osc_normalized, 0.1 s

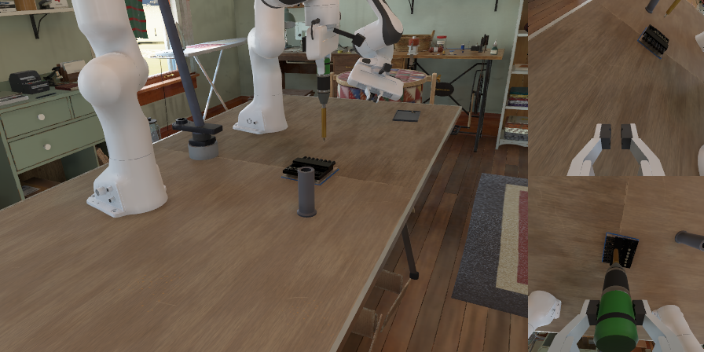R 436 8 1066, 3 1 -100, 14 -99 0, 35. L 458 411 895, 11 -79 -61, -84 -40 36, 11. Camera 875 -1063 1251, -47 79 -39, 87 49 -6

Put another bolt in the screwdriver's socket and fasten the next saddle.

[-0.004, -0.076, -0.080, 0.000, 0.000, 0.000, 0.37, 0.032, 0.111, 0.002, 0.069, 0.081, 0.064, 0.73]
